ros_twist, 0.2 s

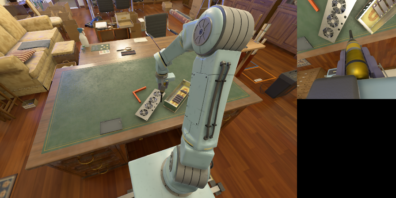R 498 -68 1007, 1 0 -100, -8 -100 0, 33. Base. Camera 14 161 1523, 62 -20 -76, -30 -95 0

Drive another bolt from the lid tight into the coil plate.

twist: {linear: {x: 0.105, y: -0.196, z: -0.008}, angular: {x: -0.04, y: 0.03, z: 0.00}}
gripper: {position: 0.000}
cmd_vel: {linear: {x: 0.000, y: 0.000}, angular: {z: 0.00}}
